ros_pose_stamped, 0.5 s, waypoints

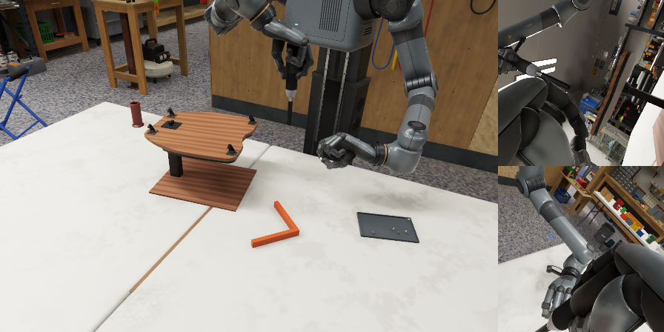R 481 158 1139, -8 9 -99, -59 80 12, 19, tips 11 28 123, 25 65 124, 6 62 124, -14 43 57. L 453 257 913, 74 -48 -48, -4 67 -74, 0, tips 17 -41 107, 24 -52 109, 6 -44 67, -13 -42 59. Base. Camera 1197 638 1406, -64 -55 -54, -66 75 2
right_pose: {position: {x: 0.4808, y: 0.1581, z: 1.1386}, orientation: {x: 0.314, y: -0.947, z: -0.057, w: 0.024}}
right_gripper: {position: 0.0188}
right_thumb: {thumb_x: 0.0113, thumb_y: 0.0279, thumb_z: 0.1229}
right_index: {index_x: 0.0251, index_y: 0.0647, index_z: 0.1242}
right_middle: {middle_x: 0.0056, middle_y: 0.0619, middle_z: 0.1238}
right_ring: {ring_x: -0.0135, ring_y: 0.0427, ring_z: 0.0567}
left_pose: {position: {x: 0.4529, y: 0.2569, z: 0.9127}, orientation: {x: -0.179, y: 0.841, z: -0.363, w: 0.360}}
left_gripper: {position: 0.0000}
left_thumb: {thumb_x: 0.0171, thumb_y: -0.0406, thumb_z: 0.1073}
left_index: {index_x: 0.0243, index_y: -0.0516, index_z: 0.1091}
left_middle: {middle_x: 0.0056, middle_y: -0.0441, middle_z: 0.0668}
left_ring: {ring_x: -0.0134, ring_y: -0.0419, ring_z: 0.0590}
base: {forward: 0.0000, left: 0.0000, turn_left: 0.000}

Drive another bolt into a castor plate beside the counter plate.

right_pose: {position: {x: 0.4805, y: 0.1581, z: 1.1397}, orientation: {x: 0.314, y: -0.948, z: -0.057, w: 0.024}}
right_gripper: {position: 0.0040}
right_thumb: {thumb_x: 0.0190, thumb_y: 0.0638, thumb_z: 0.1070}
right_index: {index_x: 0.0241, index_y: 0.0485, index_z: 0.1186}
right_middle: {middle_x: 0.0056, middle_y: 0.0466, middle_z: 0.1162}
right_ring: {ring_x: -0.0133, ring_y: 0.0421, ring_z: 0.0569}
left_pose: {position: {x: 0.4532, y: 0.2130, z: 0.9543}, orientation: {x: -0.018, y: 0.799, z: -0.436, w: 0.414}}
left_gripper: {position: 0.0001}
left_thumb: {thumb_x: 0.0184, thumb_y: -0.0436, thumb_z: 0.1062}
left_index: {index_x: 0.0244, index_y: -0.0480, index_z: 0.1068}
left_middle: {middle_x: 0.0056, middle_y: -0.0441, middle_z: 0.0667}
left_ring: {ring_x: -0.0133, ring_y: -0.0419, ring_z: 0.0589}
